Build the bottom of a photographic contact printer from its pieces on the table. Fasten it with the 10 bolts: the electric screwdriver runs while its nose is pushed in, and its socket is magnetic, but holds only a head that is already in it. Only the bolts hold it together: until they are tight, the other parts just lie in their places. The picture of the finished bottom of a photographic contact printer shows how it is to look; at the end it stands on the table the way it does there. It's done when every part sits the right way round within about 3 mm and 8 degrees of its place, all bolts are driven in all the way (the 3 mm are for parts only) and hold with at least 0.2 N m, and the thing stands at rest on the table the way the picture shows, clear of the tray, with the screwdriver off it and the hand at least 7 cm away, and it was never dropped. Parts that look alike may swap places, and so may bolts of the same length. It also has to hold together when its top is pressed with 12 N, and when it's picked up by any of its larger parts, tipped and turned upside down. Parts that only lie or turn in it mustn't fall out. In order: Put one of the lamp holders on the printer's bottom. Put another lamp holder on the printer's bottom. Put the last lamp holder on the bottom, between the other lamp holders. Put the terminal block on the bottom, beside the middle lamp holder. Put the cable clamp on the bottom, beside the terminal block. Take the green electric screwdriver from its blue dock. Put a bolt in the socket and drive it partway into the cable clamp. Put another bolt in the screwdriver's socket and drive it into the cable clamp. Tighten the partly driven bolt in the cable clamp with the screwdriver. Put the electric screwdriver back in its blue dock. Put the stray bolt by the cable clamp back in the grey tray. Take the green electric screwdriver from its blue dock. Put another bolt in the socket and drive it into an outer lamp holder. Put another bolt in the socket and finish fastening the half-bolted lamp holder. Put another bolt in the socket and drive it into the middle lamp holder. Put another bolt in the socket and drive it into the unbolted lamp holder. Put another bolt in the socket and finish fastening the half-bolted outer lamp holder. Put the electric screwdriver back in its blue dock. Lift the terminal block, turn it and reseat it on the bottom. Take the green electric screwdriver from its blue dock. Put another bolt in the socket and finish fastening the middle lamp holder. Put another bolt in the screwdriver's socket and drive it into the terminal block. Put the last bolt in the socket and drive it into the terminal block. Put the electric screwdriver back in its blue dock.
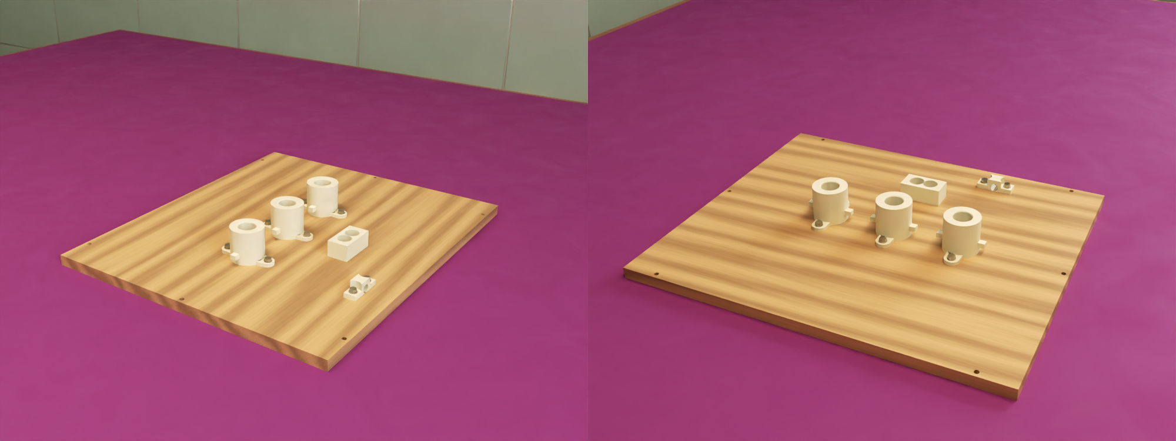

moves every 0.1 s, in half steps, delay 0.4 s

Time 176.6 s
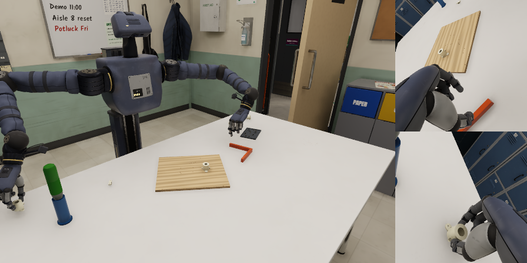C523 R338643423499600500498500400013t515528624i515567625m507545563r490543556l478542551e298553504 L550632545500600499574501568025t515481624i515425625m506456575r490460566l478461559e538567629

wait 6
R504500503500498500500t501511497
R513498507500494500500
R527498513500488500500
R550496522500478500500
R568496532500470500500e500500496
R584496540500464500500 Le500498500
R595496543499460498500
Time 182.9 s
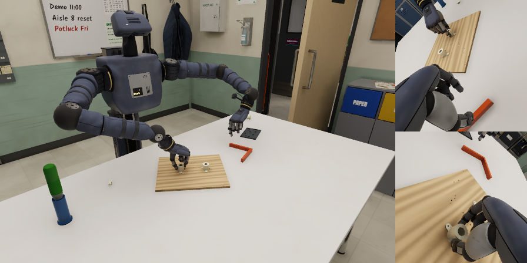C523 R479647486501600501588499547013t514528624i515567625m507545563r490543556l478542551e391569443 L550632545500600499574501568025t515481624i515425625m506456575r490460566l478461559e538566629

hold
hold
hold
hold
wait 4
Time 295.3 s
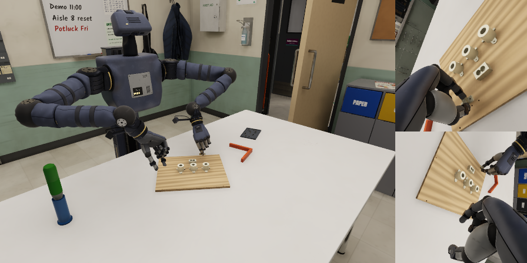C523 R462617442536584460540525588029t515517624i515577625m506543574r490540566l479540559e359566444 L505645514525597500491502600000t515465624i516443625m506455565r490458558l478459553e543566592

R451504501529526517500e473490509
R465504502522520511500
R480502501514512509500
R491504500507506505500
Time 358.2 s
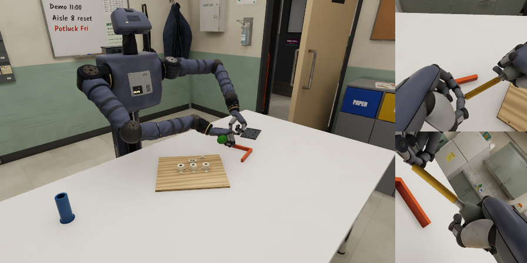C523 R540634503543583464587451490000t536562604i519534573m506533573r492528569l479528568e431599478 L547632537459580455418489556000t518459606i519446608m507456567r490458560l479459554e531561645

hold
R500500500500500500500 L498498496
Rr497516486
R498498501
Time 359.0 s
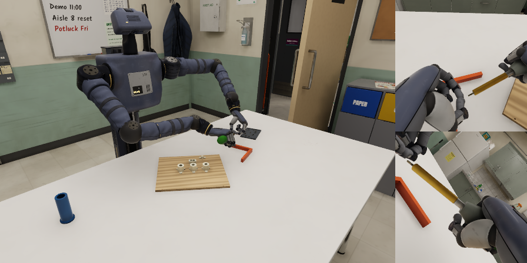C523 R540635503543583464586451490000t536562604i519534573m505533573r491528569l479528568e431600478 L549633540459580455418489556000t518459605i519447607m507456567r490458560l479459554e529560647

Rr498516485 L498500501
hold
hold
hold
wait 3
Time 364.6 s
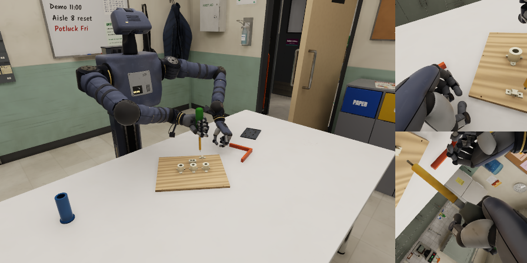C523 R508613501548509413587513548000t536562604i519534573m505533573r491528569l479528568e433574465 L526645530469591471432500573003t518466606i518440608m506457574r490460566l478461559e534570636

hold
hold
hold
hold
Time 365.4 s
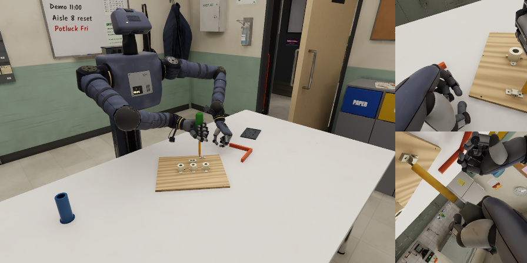C523 R509618501548507412586515548000t536562604i519534573m505533573r491528569l479528568e432580466 L526645530469591471432500573003t518466606i518440608m506457574r490460566l478461559e534570636

hold
Rr499516486
hold
Rr498516486
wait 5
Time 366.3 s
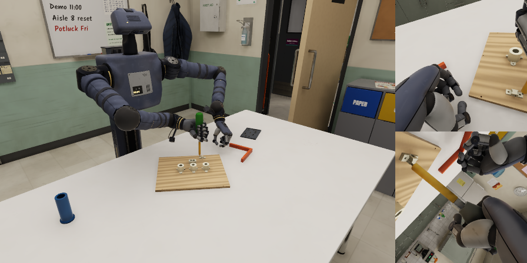C523 R509618501548507412586515548000t536562604i519534573m506533573r492528569l479528568e432580466 L526645530469591471432500573003t518466606i518440608m506457574r490460566l478461559e534570636

hold
R500498500
R502502499
R504504500
R504504500
R503502501
hold
R500502500
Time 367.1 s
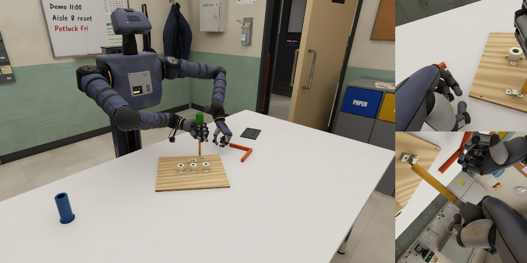C523 R509618501548507412586515548000t536562604i519534573m506533573r491528569l479528568e432580466 L526645530469591471432500573003t518466606i518440608m506457574r490460566l478461559e534570636

hold
R500500500
hold
R497500499
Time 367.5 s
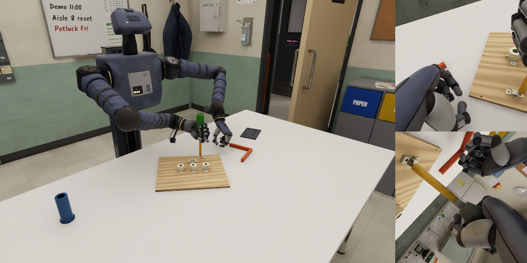C523 R510619501548507412586514548000t536562604i519534573m506533573r491528569l479528568e432581466 L526645530469591471432500573003t518466606i518440608m506457574r490460566l478461559e534570636

R498500501
R501502502m499512483
R499502503
R496502500
R497502499
R502500499
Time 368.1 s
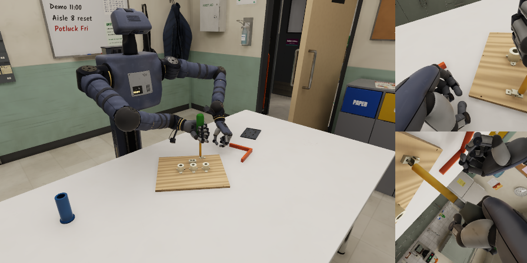C523 R509619501548508412586514548000t536562604i519534573m506533573r491528569l479528568e432581466 L526645530469591471432500573003t518466606i518440608m506457574r490460566l478461559e534570636

R503498501i502510485
hold
hold
hold
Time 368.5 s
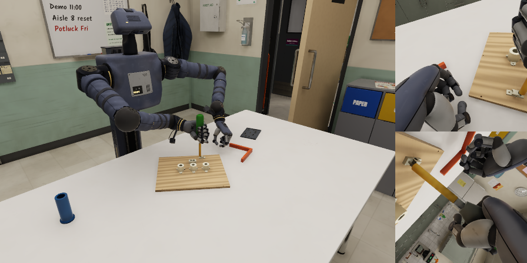C523 R509620501548508412586515548000t536562604i519534573m505533573r491528569l479528568e432581466 L526645530469591471432500573003t518466606i518440608m506457574r490460566l478461559e534570636

hold
hold
Ri501510484
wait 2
Rm500512482
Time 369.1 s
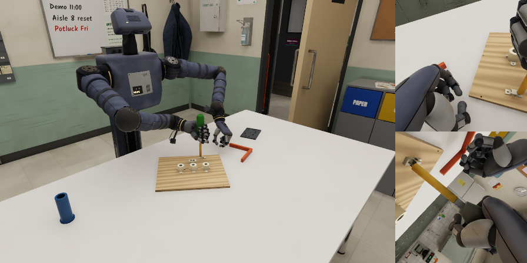C523 R510620501548507412586515548000t536562604i519534573m506533573r491528569l479528568e432581466 L526645530469591471432500573003t518466606i518440608m506457574r490460566l478461559e534570636

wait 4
R498500501
R496500502
R496500500
R497500499
hold
R500500500
R503500501
R503500501
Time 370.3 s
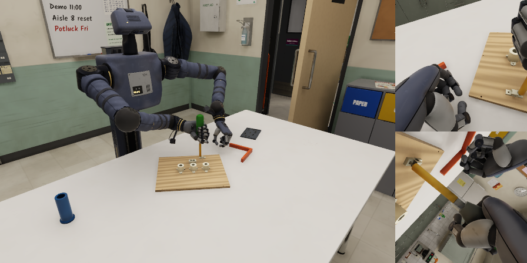C523 R509620501548507412586515548000t536562604i519534573m506533573r491528569l479528568e432582466 L526645530469591471432500573003t518466606i518440608m506457574r490460566l478461559e534570636

R500500500
R496500500e489512497
Re485520497
R499502503
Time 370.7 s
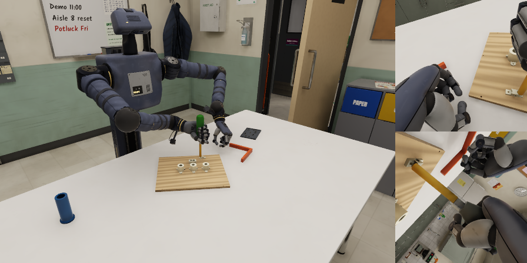C523 R510621501548507412586515548000t536562604i519534573m506533573r491528569l479528568e432582466 L526645530469591471432500573003t518466606i518440608m506457574r490460566l478461559e534570636

Re494512501
R498500501
R497502499
R499502498
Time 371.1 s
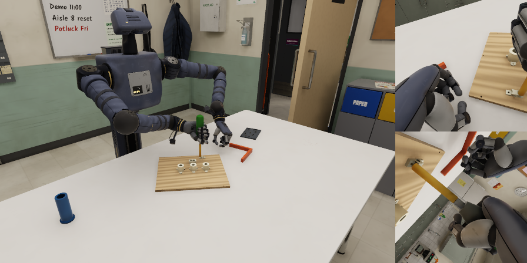C523 R509621501548508412586514548000t536562604i519534573m506533573r491528569l479528568e430584466 L526645530469591471432500573003t518466606i518440608m506457574r490460566l478461559e534570636

hold
R500502500
hold
R500502500
hold
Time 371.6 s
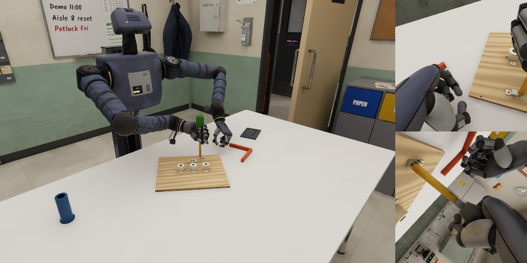C523 R509621501548508412586514548000t536562604i519534573m506533573r491528569l479528568e429586466 L526645530469591471432500573003t518466606i518440608m506457574r490460566l478461559e534570636

hold
hold
hold
Rm499512483
hold
hold
hold
Rr497516486
hold
Rm500512483
Rr498516486
R500504500
R500508500
hold
Rr498516486
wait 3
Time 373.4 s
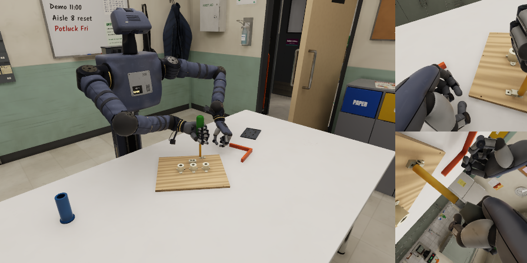C523 R509622501548508412586514548000t536562604i519534573m505533573r491528569l479528568e429586466 L526645530469591471432500573003t518466606i518440608m506457574r490460566l478461559e534570636

hold
R500506500
hold
hold
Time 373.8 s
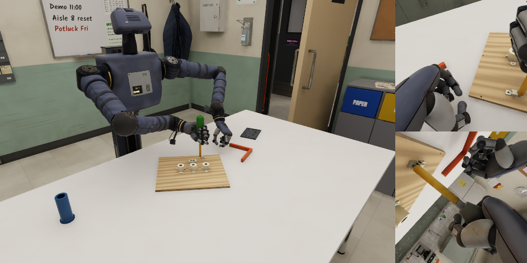C523 R509622501548509412586514548000t536562604i519534573m505533573r491528569l479528568e429586466 L526645530469591471432500573003t518466606i518440608m506457574r490460566l478461559e534570636

Rr499516486
hold
hold
Ri502510484m500512482
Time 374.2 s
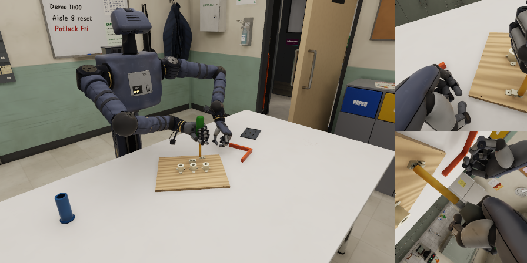C523 R509622501548509413586514548000t536562604i519534573m505533573r491528569l479528568e429586466 L526645530469591471432500573003t518466606i518440608m506457574r490460566l478461559e534570636

Rr498516486
hold
hold
hold
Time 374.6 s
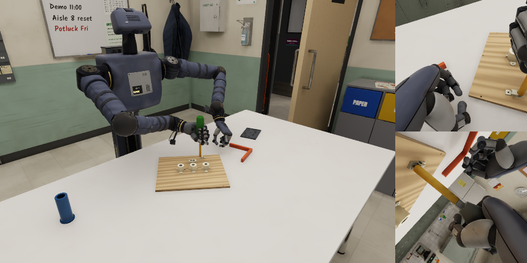C523 R509622501548509413586514549000t536562604i519534573m505533573r492528569l479528568e429586466 L526645530469591471432500573003t518466606i518440608m506457574r490460566l478461559e534570636

Rl500511476
hold
hold
hold
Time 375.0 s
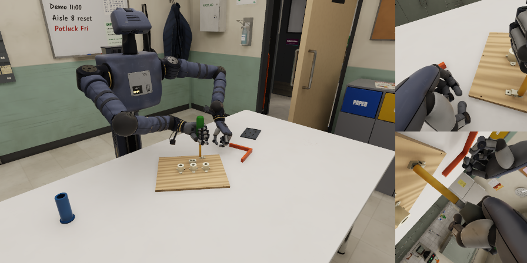C523 R509622501548509413586514549000t536562604i520534573m506533573r492528569l479528568e429586466 L526645530469591471432500573003t518466606i518440608m506457574r490460566l478461559e534570636

hold
hold
Rr497516486
hold
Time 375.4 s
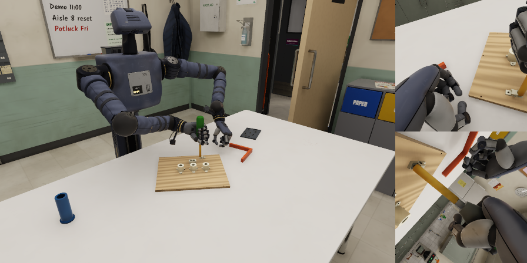C523 R509622501548509413586514548000t536562604i520534573m506533573r492528569l479528568e429586466 L526645530469591471432500573003t518466606i518440608m506457574r490460566l478461559e534570636

hold
hold
Rr498516486
hold
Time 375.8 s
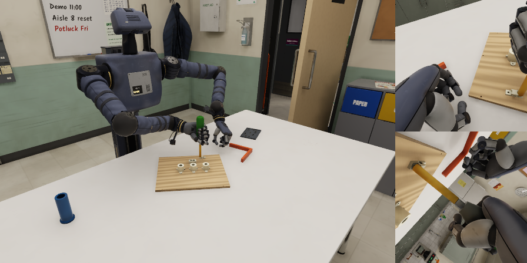C523 R509622501548509413586514548000t536562604i520534573m506533573r491528569l479528568e429586466 L526645530469591471432500573003t518466606i518440608m506457574r490460566l478461559e534570636

hold
hold
R498500501i501510483
R499498503
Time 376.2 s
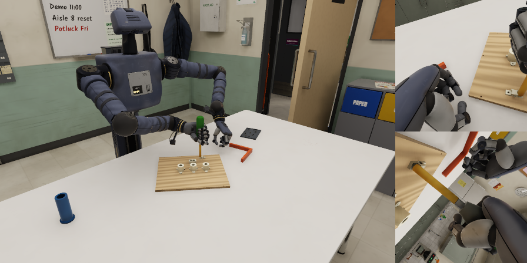C523 R509622501548509413586514548000t536562604i520534573m506533573r491528569l479528568e429586466 L526645530469591471432500573003t518466606i518440608m506457574r490460566l478461559e534570636

R502498504500494500500m499512483
R505498504500486500500
R504498503500486500500
R501496502
R500494500
R500492500r498516486
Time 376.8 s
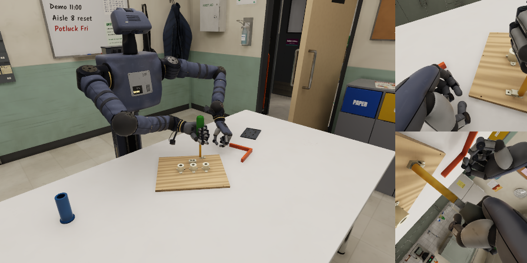C523 R510622501550508414585515551000t536562604i519534573m505533573r491528569l479528568e429586466 L526645530469591471432500573003t518466606i518440608m506457574r490460566l478461559e534570636

R500490500
R500490500 L497498499
R497494499501502502500
R497494499
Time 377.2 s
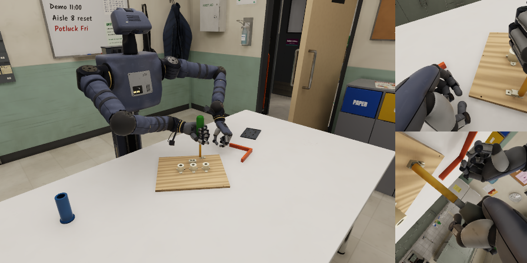C523 R510622502554508416582515555000t536562604i519534573m505533573r491528569l479528568e428584464 L526645530469591471432500573003t518466606i518440608m506457574r490460566l478461559e534570636

R498494501
R498494501i502510484r499516486
R498494501
hold
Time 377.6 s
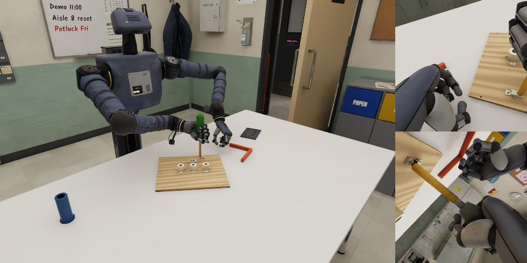C523 R510620501554507416583515554000t536562604i519534573m505533573r491528569l479528568e428584464 L526645530469591471432500573003t518466606i518440608m506457574r490460566l478461559e534570636

Rm500512482r498516486
hold
Rl499511476
Ri501510484
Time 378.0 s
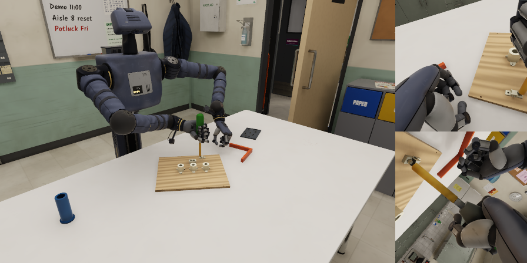C523 R510619502554508416583515554000t536562604i520534573m505533573r492528569l479528568e428583464 L526645530469591471432500573003t518466606i518440608m506457574r490460566l478461559e534570635

hold
hold
hold
Rr497516486
hold
Rl500511476
hold
hold
hold
Rr498516486
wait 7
Rm499512483
hold
hold
hold
hold
hold
Ri502510484m500512483
hold
hold
Rr498516486
hold
hold
hold
hold
hold
Ri501510484
hold
hold
Rl499511476
hold
hold
hold
hold
Rl500511476
hold
hold
hold
hold
hold
hold
R498492501 L505500506502496499500
R498484501 L516498514505488502500
R497468499503500501500e503478492 L533496525509476504500
R496454497 L551496537512464505500
R500446491508502498500 L564498554514452506500
R505442484516504496500 L573498568519442506500
R514450475528508492500e484480481 L577496575519438506500
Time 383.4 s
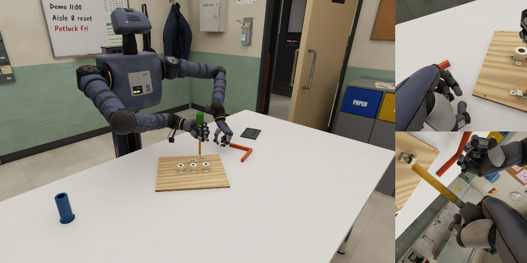C523 R510617502554508416583515554000t536562604i519534573m506533573r491528569l479528568e428583464 L529645532470591472428497569003t518466606i518440608m506457574r490460566l478461559e534569636

R521462467539510489500m499512482 L576496578518438504500
R525478462550512488500 L573498579517436502500
R526492459558512486500i502510484 L567498585516436501500
R528500463561514482500 L559496589515438499500
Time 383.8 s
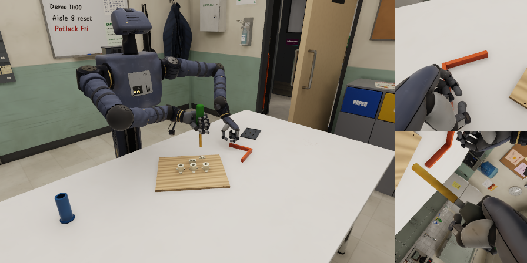C523 R511606499552513416584509554000t536562604i519534573m506533573r491528569l479528568e427578461 L543645544476593473408488537003t518466606i518440608m506457574r490460566l478461559e532566641

R528506467561514482500e478532498 L554498596516438496500
R530510475561514482500 L548498597515436494500
R531514482561514482500 L544496597514438493500
R530520489560514485500 L540496599513438491500
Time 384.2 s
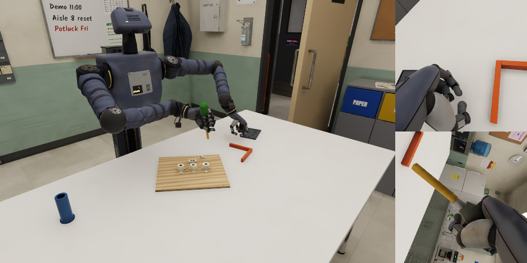C523 R516604491547539421588481544000t536562604i520534573m505533573r491528569l479528568e421579457 L559644562487596475402484490003t518466606i518440608m506457574r490460566l478461559e530562645

R529524496560514485500e495542521 L537500602514438488500
R530522505554514483500 L532500596513442486500
R528518510546512485500m500512483 L525500584511448487500
R523514510537508490500 L520498564511460490500
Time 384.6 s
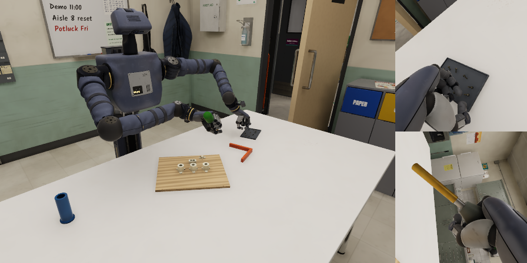C523 R523608487546565439587455519000t536562604i520534573m505533573r491528569l479528568e417587458 L570643583501598482416491446003t518466606i518440608m506457574r490460566l478461559e528561648

R515508508526506493500 L511498544508472494500
R506504503513504495500 L506498524504484495500
hold
hold
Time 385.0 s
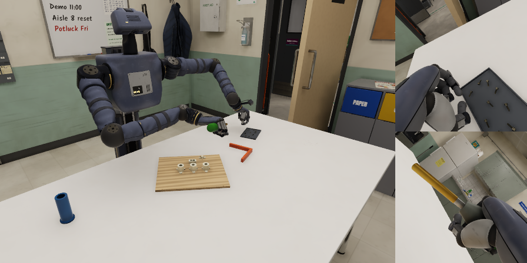C523 R529613488550578462582444491000t536562604i520534573m505533573r491528569l479528568e417597464 L577643602516599494445504417003t518466606i518440608m506457574r490460566l478461559e527560650

hold
R498498501501500502500
hold
hold
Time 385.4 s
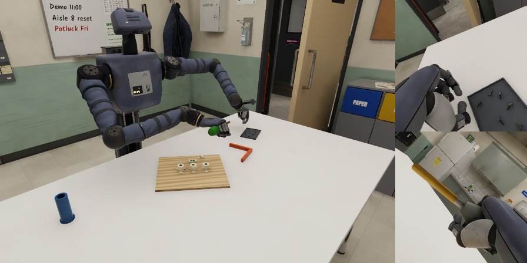C523 R531615489551580468580442484000t536562604i520534573m505533573r491528569l479528568e417600467 L578643607519598498454507412003t518466606i518440608m506457574r490460566l478461559e527560650

hold
Ri501510485
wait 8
L504508498500502500500
L509520495502504499500
L512536492504506498500
L513548491505506497500e517522471
L512546492505506497500
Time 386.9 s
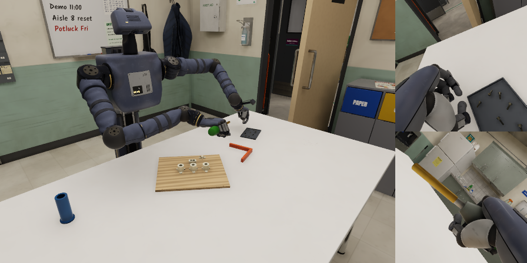C523 R531615489551580469580443484000t536562604i519534573m505533573r491528569l479528568e417600467 L578643607519598498453507412003t518466606i518440608m506457574r490460566l478461559e527560649

Ri502510484 L508536494
L501524497
L499512498
L499506498
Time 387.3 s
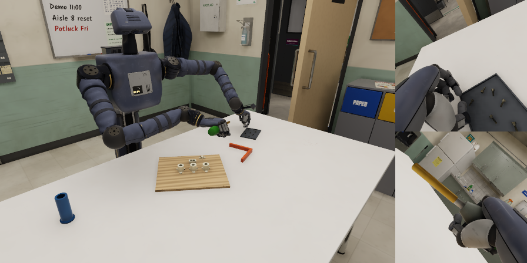C523 R531615489551580469580443484000t536562604i519534573m505533573r491528569l479528568e417600467 L581650606519598500450510414003t518466606i518440608m506457574r490460566l478461559e530564646

hold
Lt500502502
Ri501510484 Li500501499
Lt500499500i500503498m500500498r500500498l501500499
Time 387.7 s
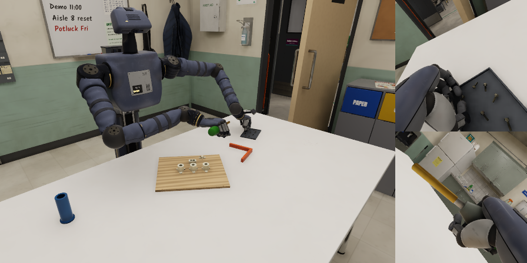C523 R531615489551580469580443484000t536562604i520534573m505533573r491528569l479528568e417600467 L582656605520598501449511415002t518465605i518440608m506457574r490460566l478461559e531566643

Lm500500497r500500497l501500497
Rr499516486 Lm500500497r500500497
Lm500500497r500500497l500500498
Rr498516486 Li500501500m500500497r500500497l500499498
Rl499511476 Lt500500501m500500497r500499498
Li500501500r500499498
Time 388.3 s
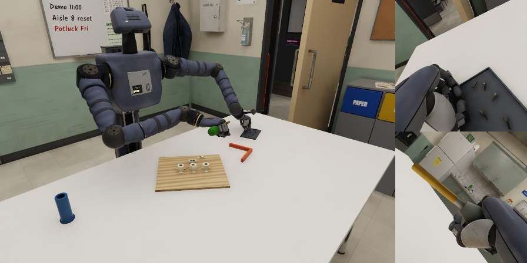C523 R531615489551580469580443484000t536562604i519534573m505533573r491528569l479528568e417600467 L582656604520598501449511415000t518464604i518442607m506457572r490460564l479461558e531567642

Lt500499501i500501500m500499498l500500499
Lr500499499
Li500501500l500500499
Ri502510484
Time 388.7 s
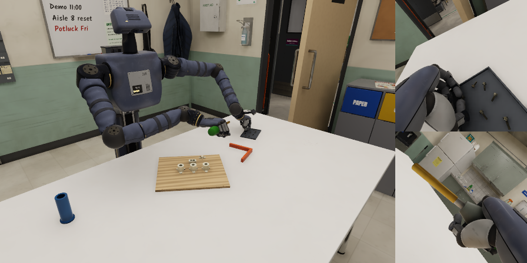C523 R531615489551580469580443484000t536562604i519534573m506533573r492528569l479528568e417600467 L582656604520598501449511415000t518463604i519443606m506457568r490460561l479460555e531567642

Rl500511476 Lt500500501i500501500
hold
Lt500499501
Li500501500
